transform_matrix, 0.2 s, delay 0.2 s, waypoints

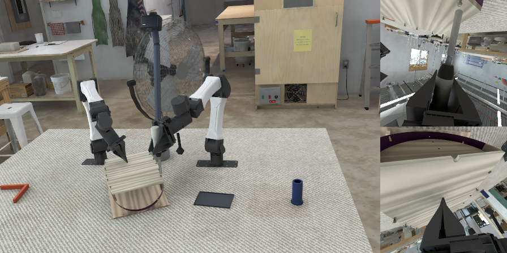R 284 -67 129, 21 59 -78, -68 66 31, 0. L 412 106 239, 69 -67 -27, 70 72 0, 29. Camera 1657 535 852, -91 -20 -37, -18 98 -8
right matrix: -0.699 -0.684 0.210 0.284 -0.467 0.658 0.590 -0.067 -0.542 0.314 -0.779 0.129; gripper: 0.000
left matrix: -0.192 0.698 0.690 0.412 0.189 0.717 -0.671 0.106 -0.963 0.002 -0.270 0.239; gripper: 0.029

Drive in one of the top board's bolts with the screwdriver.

right matrix: -0.698 -0.685 0.210 0.284 -0.467 0.657 0.591 -0.067 -0.543 0.315 -0.779 0.129
left matrix: -0.187 0.695 0.694 0.412 0.187 0.719 -0.669 0.106 -0.964 0.005 -0.265 0.239; gripper: 0.019
